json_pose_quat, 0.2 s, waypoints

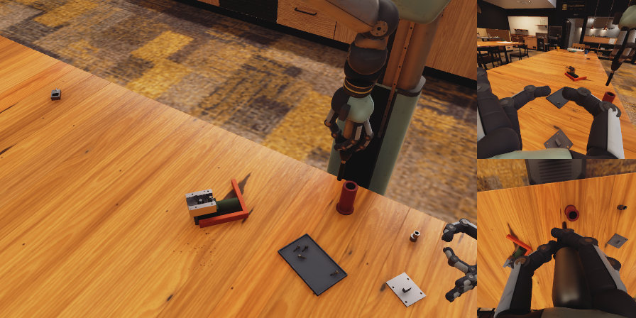R 326 34 1000, -2 -6 -100, 1 100 -6, 26, tips 0 -6 144, 23 1 146, 0 37 145, -23 0 145. L 479 316 976, 34 -94 0, -94 -34 0, 16, tips 0 18 129, 23 -102 129, 0 -16 131, -23 -101 131. Base. Camera 1122 256 1679, -61 -40 -69, -54 84 0
{"right": {"position": [0.326, 0.034, 1.000], "rotation": [0.012, -0.006, -0.999, 0.031], "gripper": 0.026, "thumb": [0.000, -0.006, 0.144], "index": [0.023, 0.001, 0.146], "middle": [0.000, 0.037, 0.145], "ring": [-0.023, 0.000, 0.145]}, "left": {"position": [0.479, 0.316, 0.976], "rotation": [0.405, 0.578, -0.405, 0.582], "gripper": 0.016, "thumb": [0.000, 0.018, 0.129], "index": [0.023, -0.102, 0.129], "middle": [0.000, -0.016, 0.131], "ring": [-0.023, -0.101, 0.131]}, "base": [0.000, 0.000, 0.000]}

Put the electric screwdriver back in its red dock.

{"right": {"position": [0.313, 0.056, 0.996], "rotation": [0.009, 0.001, -1.000, 0.029], "gripper": 0.011, "thumb": [0.000, 0.012, 0.134], "index": [0.023, 0.000, 0.146], "middle": [0.000, 0.013, 0.139], "ring": [-0.023, -0.001, 0.145]}, "left": {"rotation": [0.404, 0.578, -0.405, 0.581], "thumb": [0.000, 0.017, 0.129], "index": [0.023, -0.103, 0.130], "middle": [0.000, -0.015, 0.131], "ring": [-0.023, -0.103, 0.129]}}
